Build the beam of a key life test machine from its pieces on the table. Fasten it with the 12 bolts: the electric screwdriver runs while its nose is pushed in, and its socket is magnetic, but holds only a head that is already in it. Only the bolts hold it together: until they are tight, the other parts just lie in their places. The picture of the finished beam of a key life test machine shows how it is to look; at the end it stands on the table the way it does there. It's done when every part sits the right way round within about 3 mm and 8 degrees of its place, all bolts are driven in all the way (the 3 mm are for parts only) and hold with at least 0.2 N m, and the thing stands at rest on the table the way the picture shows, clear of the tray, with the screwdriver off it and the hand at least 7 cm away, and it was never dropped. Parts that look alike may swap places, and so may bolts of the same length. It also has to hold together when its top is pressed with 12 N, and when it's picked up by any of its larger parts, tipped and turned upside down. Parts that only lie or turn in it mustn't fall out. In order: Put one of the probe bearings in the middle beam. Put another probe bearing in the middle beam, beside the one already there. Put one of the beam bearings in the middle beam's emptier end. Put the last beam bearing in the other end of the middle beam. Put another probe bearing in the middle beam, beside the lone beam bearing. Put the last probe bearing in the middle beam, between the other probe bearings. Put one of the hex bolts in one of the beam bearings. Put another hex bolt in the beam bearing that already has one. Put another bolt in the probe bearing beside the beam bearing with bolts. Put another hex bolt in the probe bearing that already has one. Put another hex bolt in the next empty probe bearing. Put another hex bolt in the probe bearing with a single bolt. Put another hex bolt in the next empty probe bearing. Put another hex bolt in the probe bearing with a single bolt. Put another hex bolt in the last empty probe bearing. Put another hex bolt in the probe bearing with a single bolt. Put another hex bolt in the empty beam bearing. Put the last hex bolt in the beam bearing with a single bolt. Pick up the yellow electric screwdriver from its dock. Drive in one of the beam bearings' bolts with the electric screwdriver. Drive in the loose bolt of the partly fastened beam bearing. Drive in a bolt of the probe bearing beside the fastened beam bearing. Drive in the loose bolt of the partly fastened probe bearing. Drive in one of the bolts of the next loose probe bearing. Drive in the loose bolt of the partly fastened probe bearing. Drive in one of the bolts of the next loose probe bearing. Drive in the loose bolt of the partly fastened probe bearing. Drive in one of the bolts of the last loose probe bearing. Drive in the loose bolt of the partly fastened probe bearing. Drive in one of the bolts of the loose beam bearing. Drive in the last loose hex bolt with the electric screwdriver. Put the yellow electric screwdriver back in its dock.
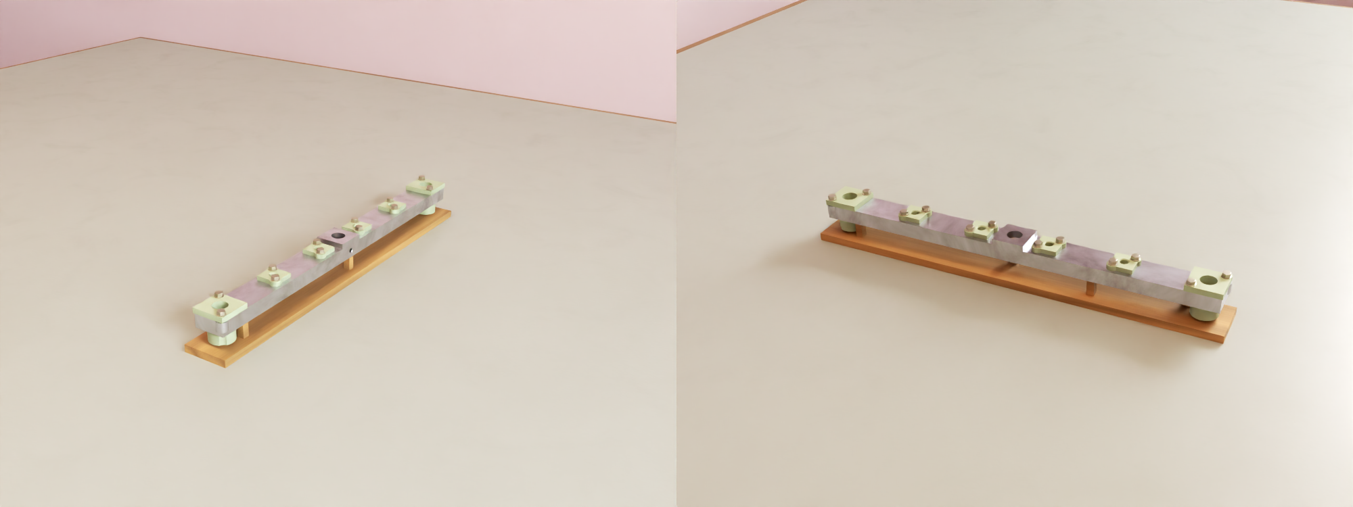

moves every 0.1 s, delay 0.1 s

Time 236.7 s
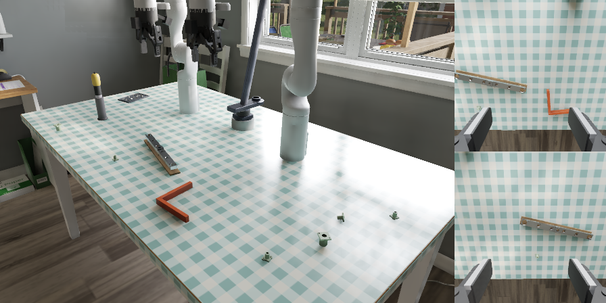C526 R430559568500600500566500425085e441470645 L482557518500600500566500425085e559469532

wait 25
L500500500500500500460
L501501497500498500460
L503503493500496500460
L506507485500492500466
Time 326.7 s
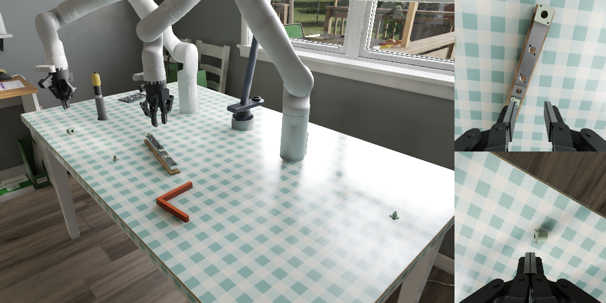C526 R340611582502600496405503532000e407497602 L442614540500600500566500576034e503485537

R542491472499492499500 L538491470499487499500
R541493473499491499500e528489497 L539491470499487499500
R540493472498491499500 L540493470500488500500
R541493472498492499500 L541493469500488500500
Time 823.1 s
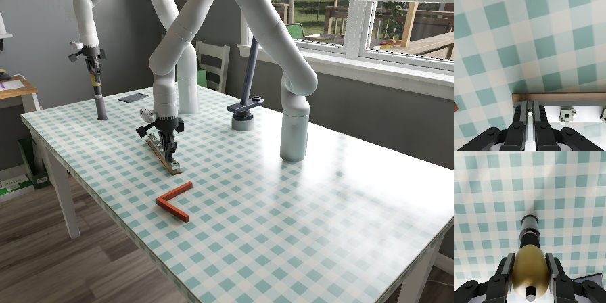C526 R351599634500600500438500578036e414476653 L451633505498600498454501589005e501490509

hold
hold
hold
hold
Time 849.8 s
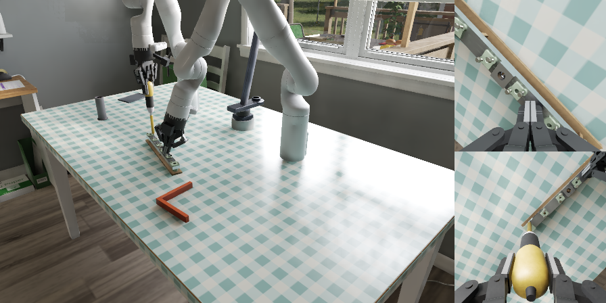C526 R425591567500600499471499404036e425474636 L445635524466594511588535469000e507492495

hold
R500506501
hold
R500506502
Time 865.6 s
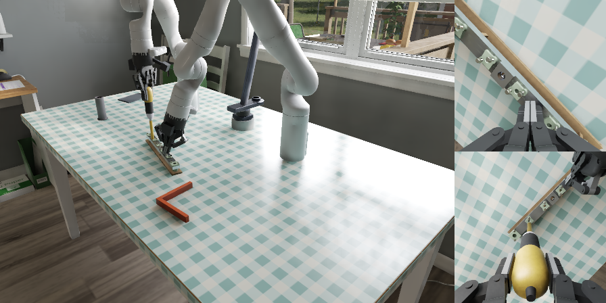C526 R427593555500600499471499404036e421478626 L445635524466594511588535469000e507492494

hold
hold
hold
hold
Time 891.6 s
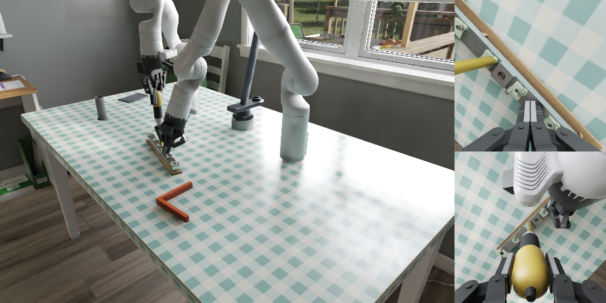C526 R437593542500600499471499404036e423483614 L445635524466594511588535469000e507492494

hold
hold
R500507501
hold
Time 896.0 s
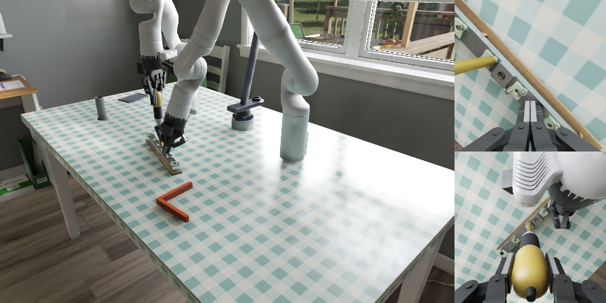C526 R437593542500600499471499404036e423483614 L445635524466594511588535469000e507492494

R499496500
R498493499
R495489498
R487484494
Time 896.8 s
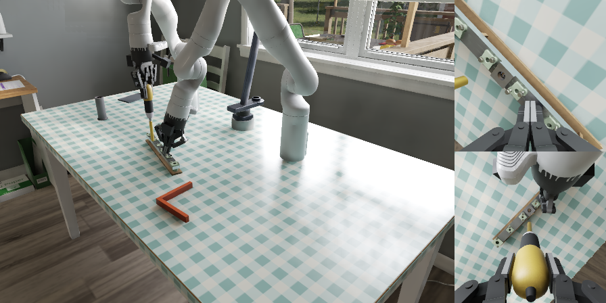C526 R429585538500600499472499404036e420484614 L445635524466594511588535469000e507492494

R473487482 L499495500
R485491485 L499487500500498500500
R494495488 L498479500499497500500
R502498491 L498479503499493500500
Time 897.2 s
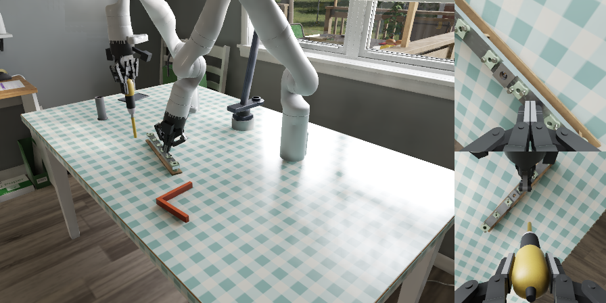C526 R417579530501600500471500404036e415489608 L445631524467594510589535471000e511490492

R504498492 L497481507499488500500
R506499494 L495485512499485500500
R505499494 L493488515498483501500e498483553
R505498494 L493491516498482501500e496485562
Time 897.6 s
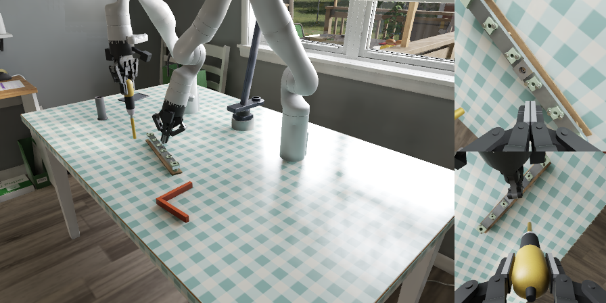C526 R418579527500600500471500404036e416490605 L443624527466594503593534487000e512484507

R505498494 L493493516498482502500
R505499495 L493496516498483502500e497494556
R505499495 L493497517498484503500e498497556
R506500496 L492497516498484503500e499499555
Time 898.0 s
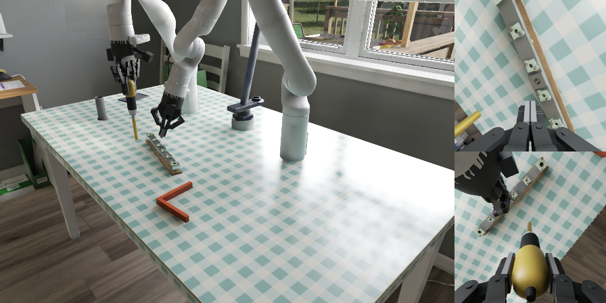C526 R420579524500600500471500404036e417491603 L441622534464593492593536510000e510481531

R507500497 L493499516499484503500
R510502500 L492501517499483504500e499506555
R514504502 L492504517498483504500
R520507507 L492505518498482505500e500514563
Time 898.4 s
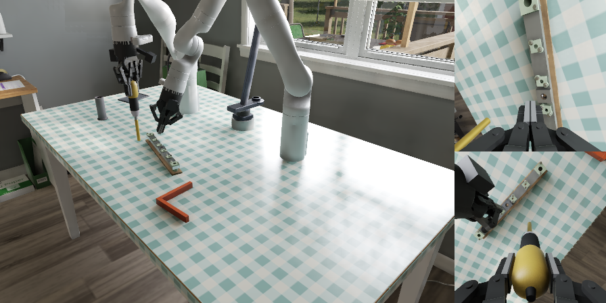C526 R424580523500600500471500404036e419491602 L437622541463591482586541532000e509483552

R525509512 L493508517498481506500
R528511514 L493510517498482506500
R527511514 L495512512498485505500
R520508511 L497512508498490504500
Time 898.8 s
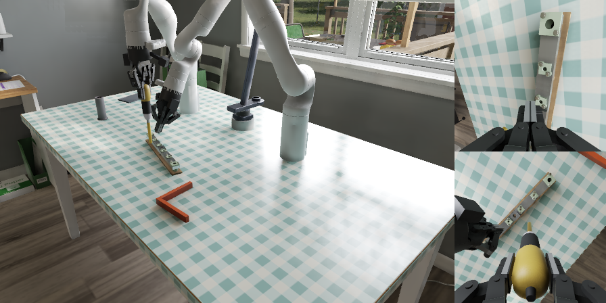C526 R434584528500600499472499404036e423488605 L434625548462588471571548552000e509491573

R514505508 L499509503499494503500
R508502504 L499505501
hold
L501501501500500500500
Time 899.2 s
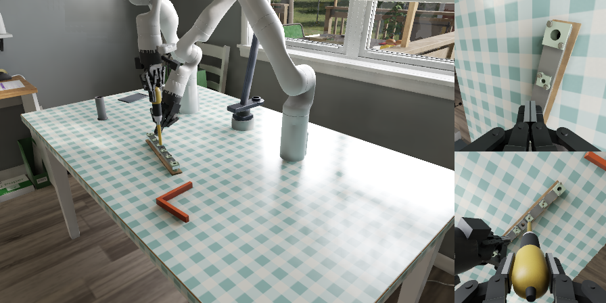C526 R440587531500600499471499404036e424486606 L434628549462586467565550557000e508494579

hold
L500500500
hold
hold
hold
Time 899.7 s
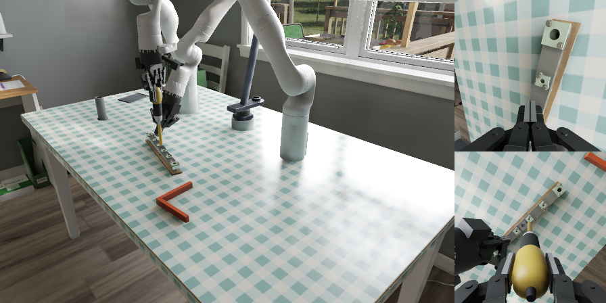C526 R440587531500600499471500404036e424487606 L434628549462586467565550557000e509494579

hold
R500499501
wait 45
L500502500
L499505499
L499510498
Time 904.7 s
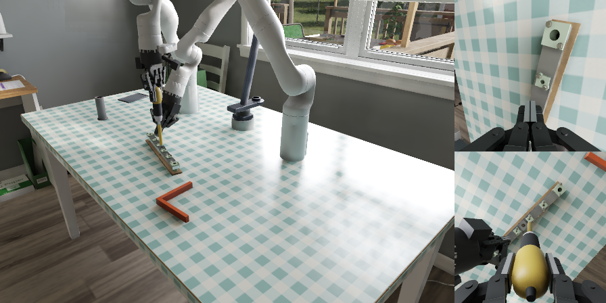C526 R440586531500600499471499404036e424486606 L434629549462586467565550557000e508495580

L498512497
R500501500 L499512498
R500503500 L498509499
R500505501 L499508500
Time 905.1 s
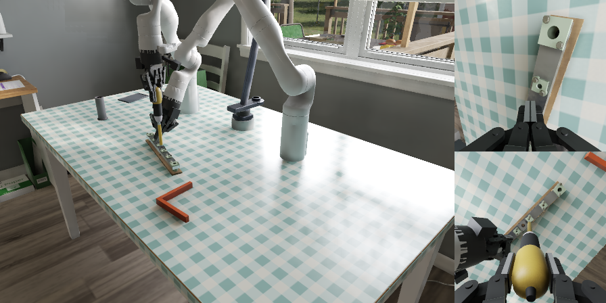C526 R440587531500600499471499404036e424487606 L433634549462586467565550557000e505498582

R500506501 L499506500
R500506500 L499507500
R500505500 L499509499
R500505500
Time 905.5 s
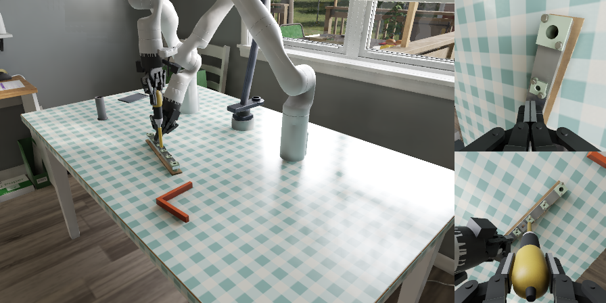C526 R440590531500600499471499404036e424487606 L433634548462586467565551557000e505498583

R500504501 L499510499
R500504501
R500505501
R500506501
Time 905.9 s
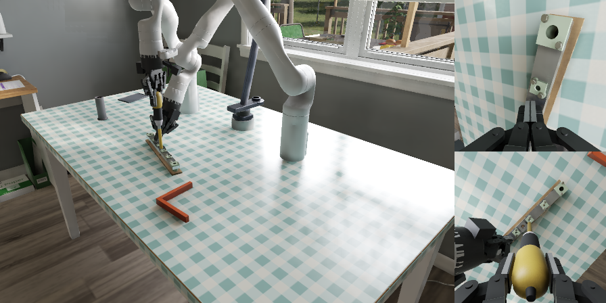C526 R440591531500600499472499404036e424487606 L433634548462586467565551557000e505498583

R500507501
R500507501
R500506500
R499506500
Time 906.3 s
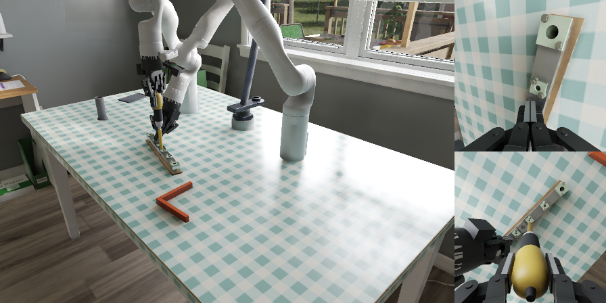C526 R440592531500600499472499404036e424487605 L433634548462586467565551557000e505498583

R500506501
R501506501
R501506501
hold
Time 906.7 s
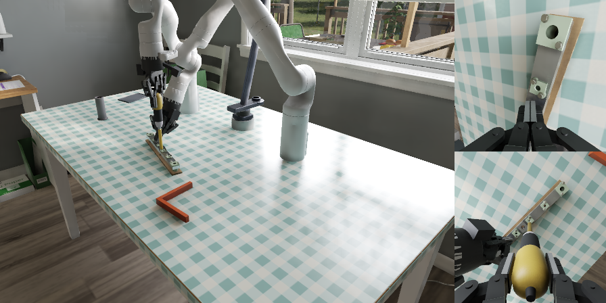C526 R440592531500600499472499404036e424487605 L433634548462586467565551557000e505498583

hold
hold
hold
hold
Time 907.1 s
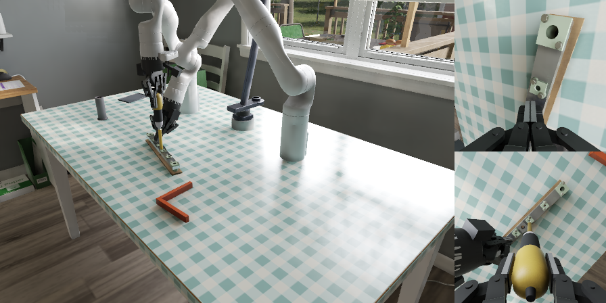C526 R440592531500600499472499404036e424487605 L433634548462586467565551557000e505498583

hold
hold
hold
R500506501
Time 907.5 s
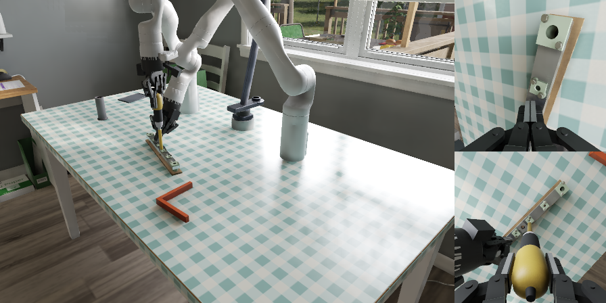C526 R440592531500600499472499404036e424487605 L433634548462586467565551557000e505498583

hold
R500506501
R500506501
hold
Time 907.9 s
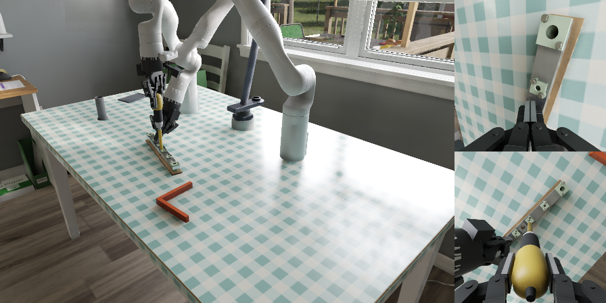C526 R440592531500600499472499404036e424487605 L433634548462586467565551557000e505498583

R500507501
hold
hold
hold
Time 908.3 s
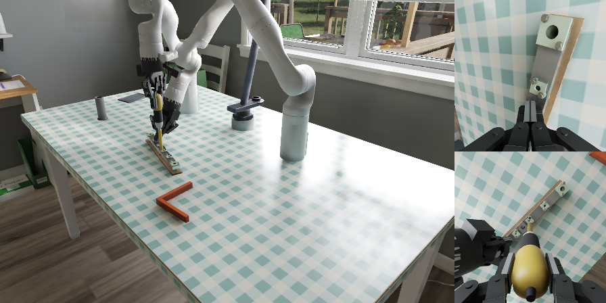C526 R440593531500600499472499404036e424487605 L433634548462586467565551557000e505498583

hold
R500507501
hold
hold
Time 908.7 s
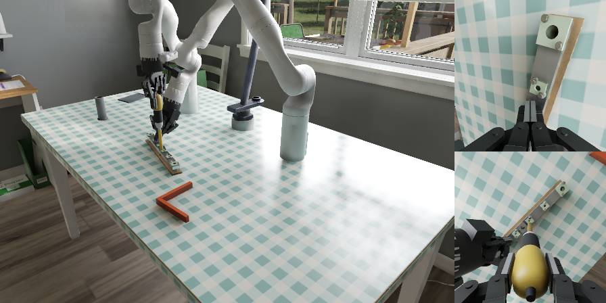C526 R440593531500600499472499404036e423487605 L433634548462586467565551557000e505498583

hold
hold
hold
hold
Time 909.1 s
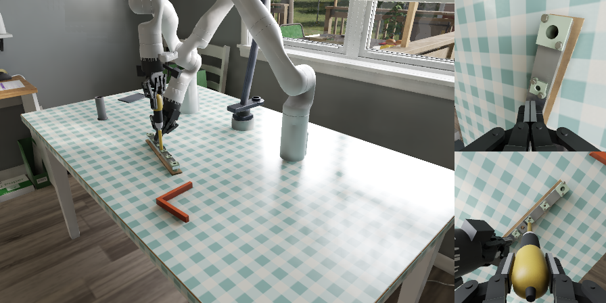C526 R440593531500600499472499404036e423487605 L433634548462586467565551557000e505498583

hold
R500506501
hold
hold
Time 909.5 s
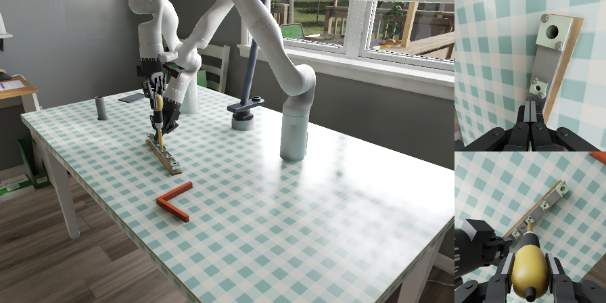C526 R440593531500600499472499404036e423487605 L433634548462586467565551557000e505498583

hold
R500506501
hold
hold
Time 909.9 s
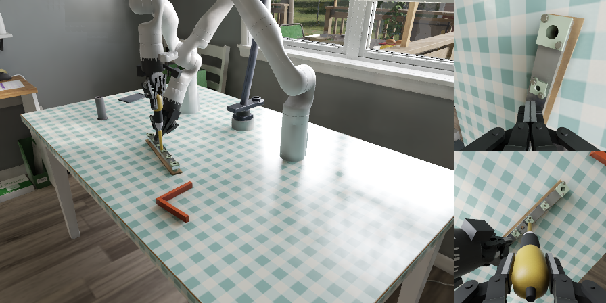C526 R440593531500600499472499404036e423488605 L433634548462586467565551557000e505498583

hold
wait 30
R500504500
R500501500
R500497500
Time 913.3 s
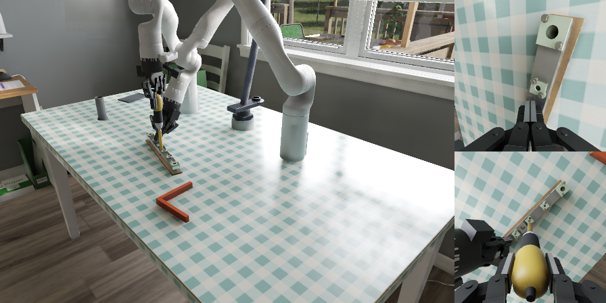C526 R440593531500600499472499404036e423488605 L433634548462586467565551557000e505498583

R500494501
R500492500
R501489499
R505491498
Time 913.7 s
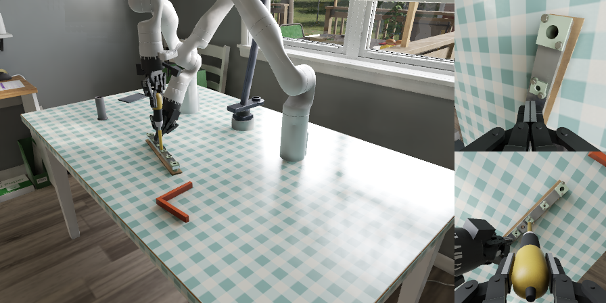C526 R439590531500600499471499404036e424487606 L433634548462586467565551557000e505498583

R508496498
R508499497
R506501497
R505503498
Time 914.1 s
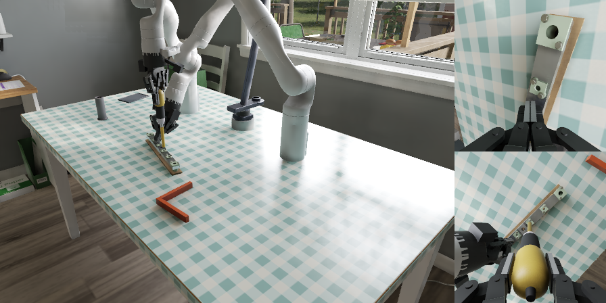C526 R442589530500600499471499404036e425487604 L433634548462586467565551557000e505498583

R503504499
R501505500
R500504501
R500504501
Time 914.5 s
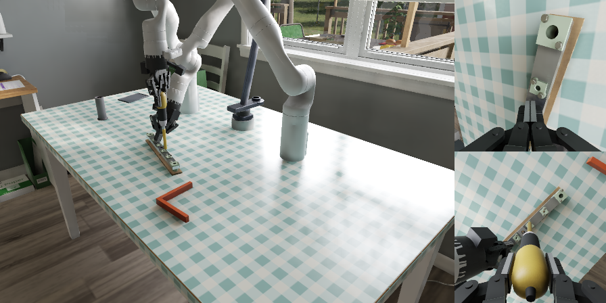C526 R444590530500600499471499404036e425488604 L433634548462586467565551557000e505498583

R500506501
R500507501
R500507501
R500507501
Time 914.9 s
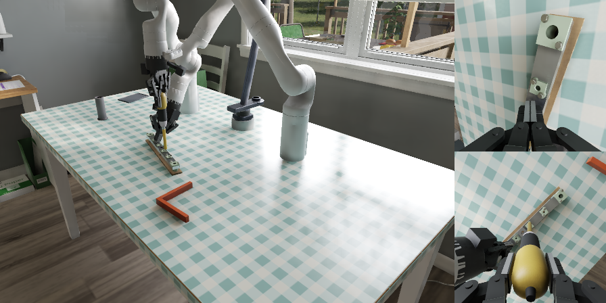C526 R444591530500600499471499404036e425488604 L433634548462586467565551557000e505498583

hold
R500506501
R500506501
R500506501
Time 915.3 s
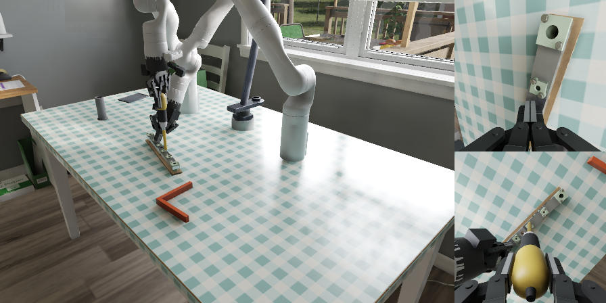C526 R444592530500600499472499404036e425488604 L433634548462586467565551557000e505498583

R500506501
hold
hold
hold
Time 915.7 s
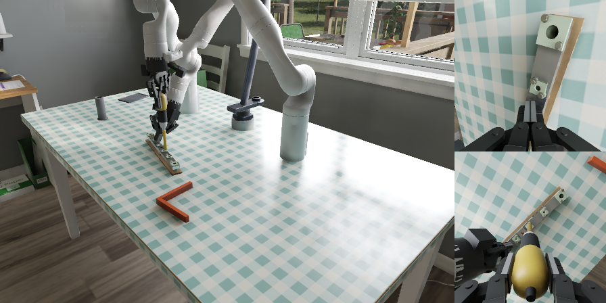C526 R444592530500600499472499404036e425488604 L433634548462586467565551557000e505498583

hold
hold
hold
hold
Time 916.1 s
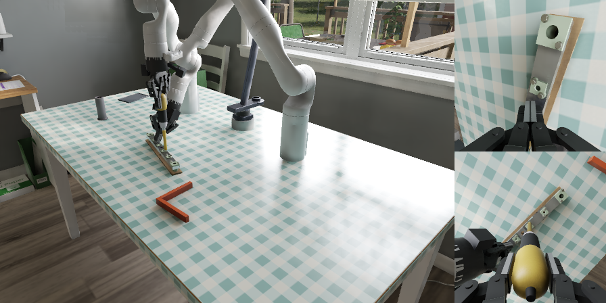C526 R444592530500600499472499404036e425488604 L433634548462586467565551557000e505498583

hold
R500506501
hold
R500506501
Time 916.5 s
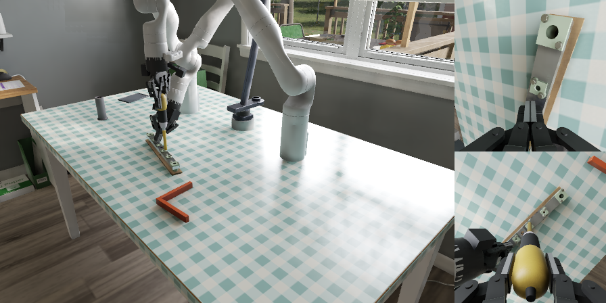C526 R444592530500600499472499404036e425488603 L433634548462586467565551557000e505498583

R500506501
hold
R500507502
hold
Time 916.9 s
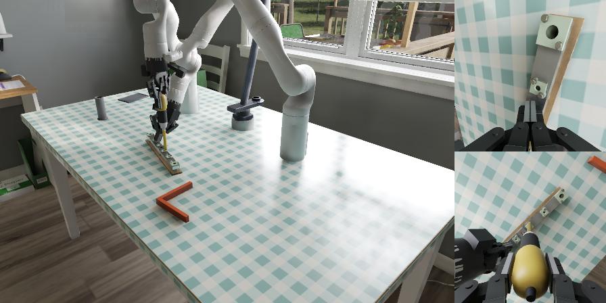C526 R444592530500600499472499404036e425488603 L433634548462586467565551557000e505498583

R500506501
hold
hold
hold
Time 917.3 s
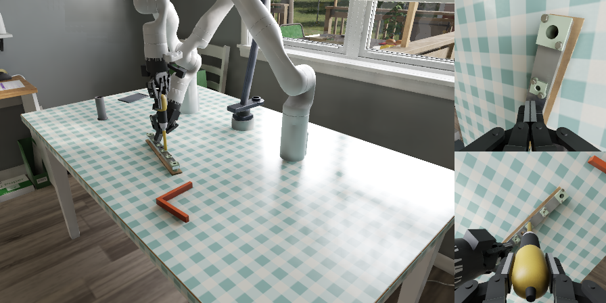C526 R444593530500600499472499404036e425488603 L433634548462586467565551557000e505498583

R500506501
hold
R500506502
hold
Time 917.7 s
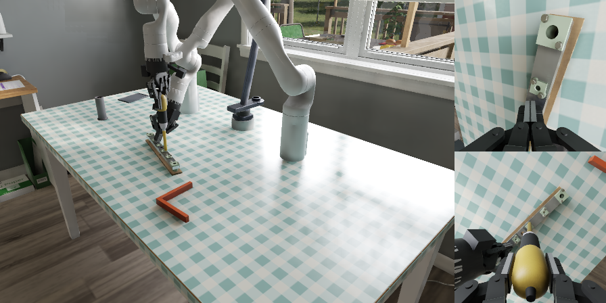C526 R444593530500600499472499404036e425488603 L433634548462586467565551557000e505498583

hold
R500506501
hold
hold
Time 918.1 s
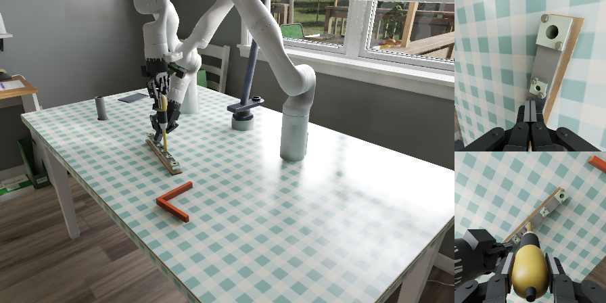C526 R444593530500600499472499404036e425488603 L433634548462586467565551557000e505498583

R500507501
hold
hold
hold
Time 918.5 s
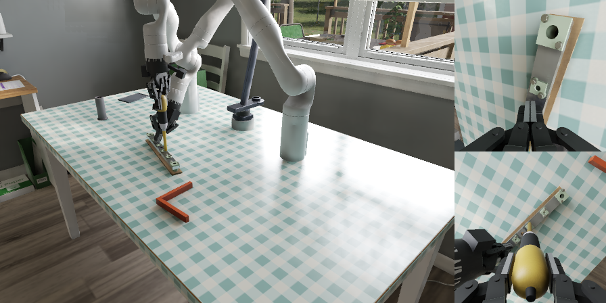C526 R444593530500600499473499404036e425488603 L433634548462586467565551557000e505498583

hold
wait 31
R500505501
R500504501
R500500501
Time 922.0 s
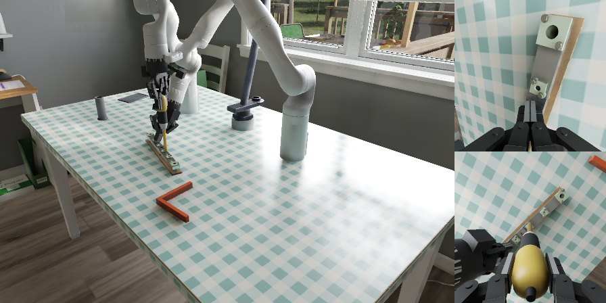C526 R444593530500600499472499404036e425488603 L433634548462586467565551557000e505498583

R500496500
R500493499
R500490498
R502489493
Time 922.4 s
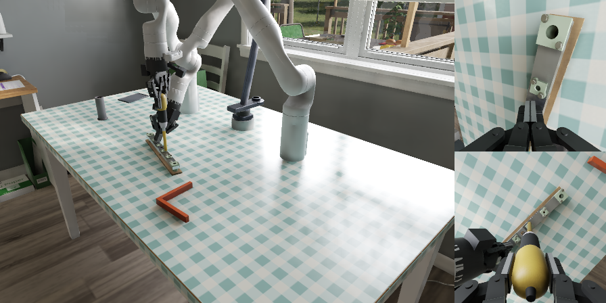C526 R444591530500600499471499404036e425488603 L433634548462586467565551557000e505498583

R504493487
R505499482
R505500479
R504501481
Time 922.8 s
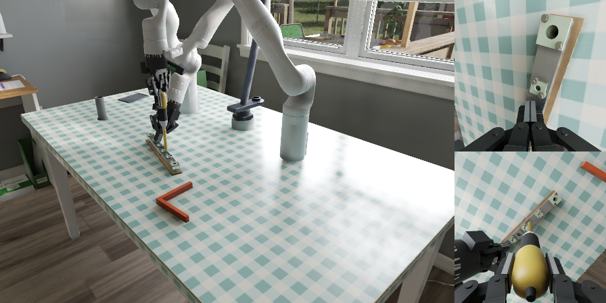C526 R445589524500600499471500404036e427491598 L433634548462586467565551557000e505498583

R502503487
R500504493
R501504498
R501504500
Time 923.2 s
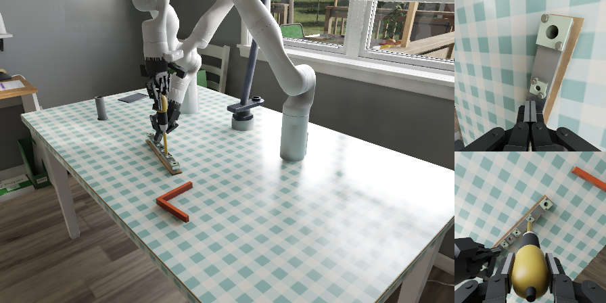C526 R446591519500600499471500404036e427494594 L433634548462586467565551557000e505498583

R500504501
R500506501
R500507501
R501507501
